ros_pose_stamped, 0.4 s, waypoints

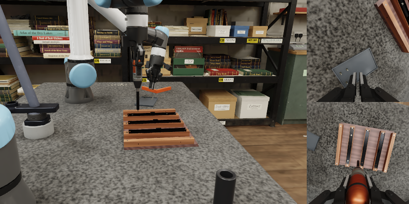R 361 39 230, 0 0 -100, 19 -98 0, 34. L 446 381 91, -19 -23 -95, -64 -71 30, 6. Camera 337 -841 379, 9 95 -30, 100 -9 1
right_pose: {position: {x: 0.3607, y: 0.0386, z: 0.2300}, orientation: {x: 0.995, y: 0.096, z: 0.002, w: 0.002}}
right_gripper: {position: 0.0343}
left_pose: {position: {x: 0.4464, y: 0.3806, z: 0.0914}, orientation: {x: 0.923, y: -0.352, z: -0.048, w: 0.145}}
left_gripper: {position: 0.0060}

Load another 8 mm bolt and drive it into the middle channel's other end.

right_pose: {position: {x: 0.3433, y: 0.0114, z: 0.2084}, orientation: {x: 1.000, y: 0.003, z: 0.003, w: 0.004}}
right_gripper: {position: 0.0004}
left_pose: {position: {x: 0.4362, y: 0.3995, z: 0.0653}, orientation: {x: 0.988, y: -0.148, z: -0.032, w: 0.020}}
left_gripper: {position: 0.0080}
